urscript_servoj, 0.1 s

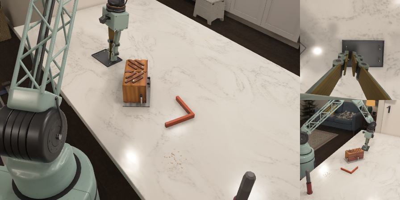R joints -4 44 98 9 44 37, 794 92 33, -12 10 -99, 65 76 1, 11. Torso joints 11. Base. Camera -384 -426 822, 73 20 -65, 26 -97 0
servoj([-0.0677, 0.7735, 1.7161, 0.1572, 0.7757, 0.6464])
rq_move(239)
set_torso([0.011])
set_base([0.000, 0.000, 0.0000])

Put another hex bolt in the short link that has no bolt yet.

servoj([-0.0671, 0.7736, 1.7158, 0.1624, 0.7728, 0.6735])
set_base([0.000, 0.000, 0.0002])
